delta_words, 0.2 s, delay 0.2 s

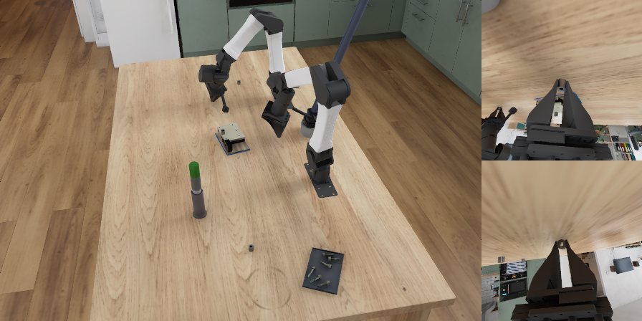R -164 1051 1871, -37 71 59, -85 0 -53, 14. L 117 1009 1505, -34 94 10, -29 -1 -96, 14. Camera 1064, -2 60 80, 100 4 0

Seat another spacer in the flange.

R right 0 tipaway 0 close 5 L left 65 up 30 away 18 cw 12 tipright 1 close 5
